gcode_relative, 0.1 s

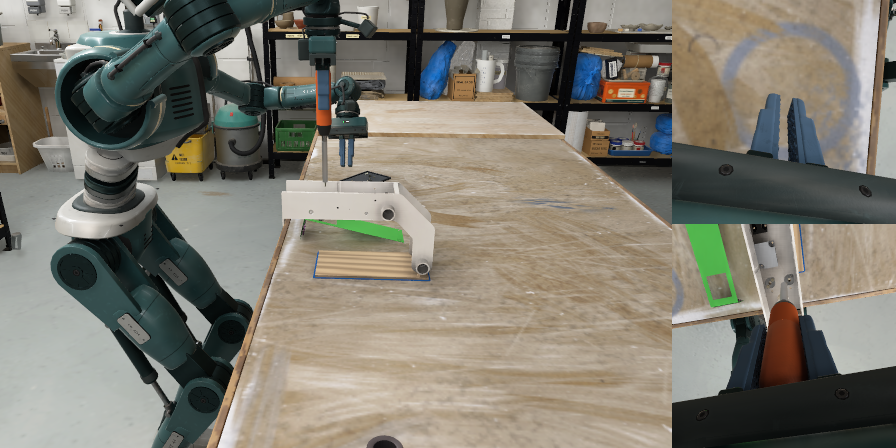R 425 -133 353, 1 0 -100, 4 -100 0, 29. L 462 286 108, 0 -53 -85, -99 12 -7, 9. Base. Camera 487 -1218 560, -3 92 -39, 100 4 0

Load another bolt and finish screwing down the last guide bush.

T1 G91 G1 X0.1 Y-3.0 Z-12.0 A0.0 B0.2 C-0.4 S0.3
T2 G91 G1 X2.7 Y22.7 Z-5.5 A4.3 B-0.4 C-0.7 S9.6
